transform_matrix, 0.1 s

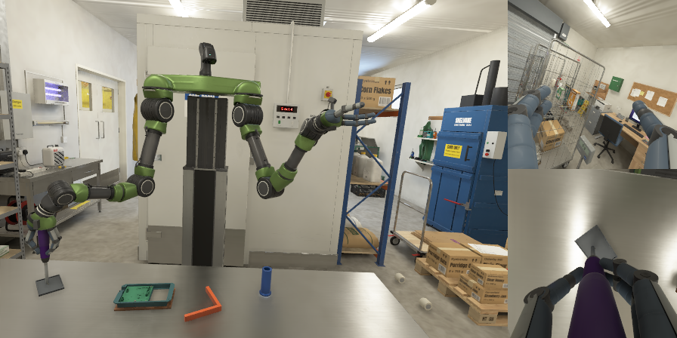R 471 -525 906, 1 1 -100, -20 98 1, 19, tips 0 -18 144, 12 18 146, -12 17 146. L 564 604 1488, 59 77 23, 73 -64 25, 118, tips 0 68 145, 12 -67 146, -12 -67 147. Base. Camera 1471 210 1433, -98 4 -17, 3 100 6
right matrix: -0.981 -0.196 0.006 0.471 -0.196 0.981 0.008 -0.525 -0.008 0.007 -1.000 0.906; gripper: 0.019; thumb: 0.000 -0.018 0.144; index: 0.012 0.018 0.146; middle: -0.012 0.017 0.146
left matrix: -0.342 0.728 0.594 0.564 -0.017 -0.637 0.771 0.604 0.939 0.254 0.231 1.488; gripper: 0.118; thumb: 0.000 0.068 0.145; index: 0.012 -0.067 0.146; middle: -0.012 -0.067 0.147
base: 0.000 0.000 0.000

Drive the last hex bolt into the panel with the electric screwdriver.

right matrix: -0.994 0.108 0.007 0.489 0.108 0.994 0.006 -0.521 -0.006 0.006 -1.000 0.907; gripper: 0.004; thumb: 0.000 0.009 0.131; index: 0.012 -0.007 0.135; middle: -0.012 -0.007 0.135
left matrix: -0.342 0.728 0.594 0.565 -0.016 -0.637 0.771 0.604 0.939 0.254 0.230 1.488; index: 0.012 -0.066 0.146; middle: -0.012 -0.066 0.146
